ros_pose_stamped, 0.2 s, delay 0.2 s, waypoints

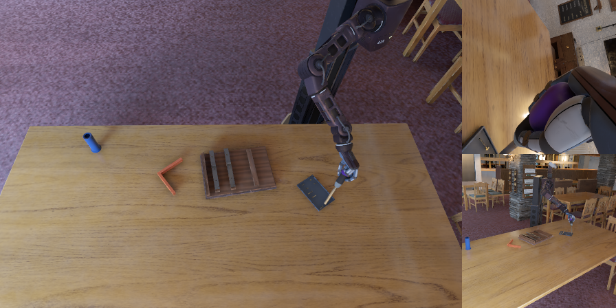R 482 -498 130, 23 -44 -87, 96 23 13, 21, tips 13 21 105, 19 54 105, 5 57 105, -9 36 47, -18 35 43. Base. Camera 679 -1200 1180, -43 30 -85, 54 84 2
pose: {position: {x: 0.4820, y: -0.4979, z: 0.1303}, orientation: {x: 0.611, y: 0.750, z: -0.101, w: 0.234}}
gripper: {position: 0.0214}
thumb: {thumb_x: 0.0132, thumb_y: 0.0214, thumb_z: 0.1046}
index: {index_x: 0.0188, index_y: 0.0539, index_z: 0.1047}
middle: {middle_x: 0.0050, middle_y: 0.0570, middle_z: 0.1047}
ring: {ring_x: -0.0088, ring_y: 0.0361, ring_z: 0.0470}
little: {little_x: -0.0181, little_y: 0.0349, little_z: 0.0426}
base: {forward: 0.0000, left: 0.0000, turn_left: 0.000}

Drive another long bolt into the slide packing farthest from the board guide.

pose: {position: {x: 0.4737, y: -0.4807, z: 0.1134}, orientation: {x: 0.495, y: 0.808, z: -0.196, w: 0.253}}
gripper: {position: 0.0066}
thumb: {thumb_x: 0.0133, thumb_y: 0.0394, thumb_z: 0.0995}
index: {index_x: 0.0184, index_y: 0.0492, index_z: 0.1035}
middle: {middle_x: 0.0053, middle_y: 0.0472, middle_z: 0.1010}
ring: {ring_x: -0.0090, ring_y: 0.0363, ring_z: 0.0467}
little: {little_x: -0.0178, little_y: 0.0349, little_z: 0.0426}
base: {forward: -0.0001, left: 0.0001, turn_left: 0.000}
